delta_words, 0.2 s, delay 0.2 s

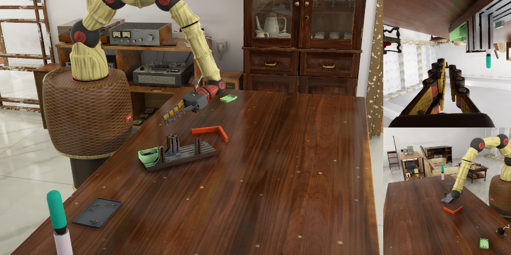R -119 680 1695, -71 26 -65, 68 -1 -74, 6. Base. Camera 809, -2 39 92, 100 4 0

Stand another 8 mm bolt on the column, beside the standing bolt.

R right 4 down 7 near 5 cw 1 open 1 B500500500
